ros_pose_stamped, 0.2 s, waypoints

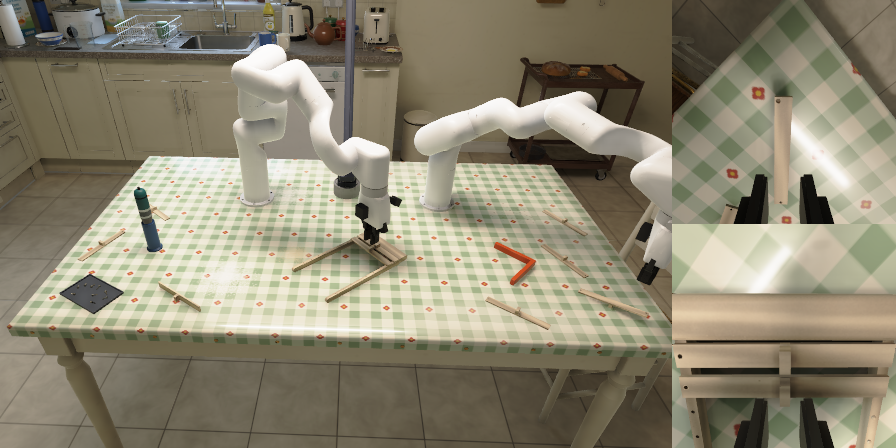R 378 81 80, 0 0 -100, 76 65 1, 20. L 605 759 150, -1 0 -100, 74 -67 -1, 20. Camera 1507 12 891, -82 -3 -57, -4 100 1
right_pose: {position: {x: 0.3782, y: 0.0810, z: 0.0800}, orientation: {x: 0.417, y: 0.909, z: 0.002, w: 0.001}}
right_gripper: {position: 0.0199}
left_pose: {position: {x: 0.6045, y: 0.7587, z: 0.1501}, orientation: {x: -0.915, y: -0.404, z: 0.002, w: 0.002}}
left_gripper: {position: 0.0199}

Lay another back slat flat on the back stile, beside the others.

right_pose: {position: {x: 0.3785, y: 0.0807, z: 0.0868}, orientation: {x: 0.418, y: 0.908, z: 0.001, w: 0.000}}
left_pose: {position: {x: 0.6047, y: 0.7586, z: 0.1503}, orientation: {x: -0.915, y: -0.404, z: 0.002, w: 0.002}}
